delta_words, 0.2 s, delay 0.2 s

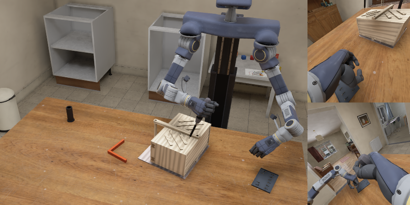R 324 868 1327, 95 31 8, 15 -23 -96, 0, tips 35 64 103, 20 37 68, 5 36 68, -9 33 63, -22 31 61. L 547 1120 1306, -21 91 36, 87 0 49, 4, tips 18 -33 106, 18 -61 108, 7 -44 74, -10 -41 67, -21 -39 59. Base. Camera 1230, 1 53 85, 100 -2 0

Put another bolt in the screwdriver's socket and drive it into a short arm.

R left 25 down 6 near 8 tipaway 2 cw 5 tipright 5t499501499i501508491m500508491r499510489l499510485 L right 1 down 21 near 3t500500500i500500500m500500500r500500500l500500500 B500500500
